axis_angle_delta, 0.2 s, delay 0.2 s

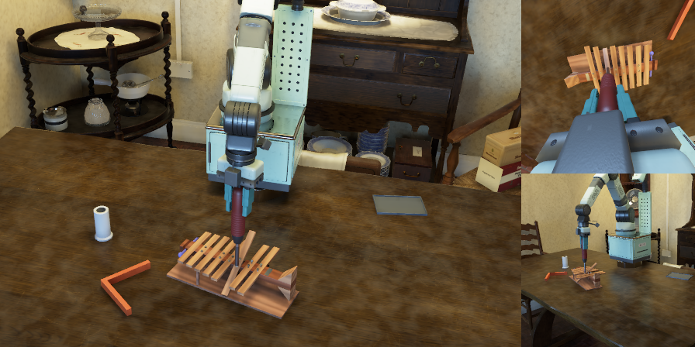R 461 58 229, 4 0 -100, -25 -97 -1, 32. Camera 1684 339 1072, -84 -16 -51, -21 98 4

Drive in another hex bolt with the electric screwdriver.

position: -0.4 0.0 -0.2; rotation: 0.16 0.99 0.00 2.1; gripper: 0.0
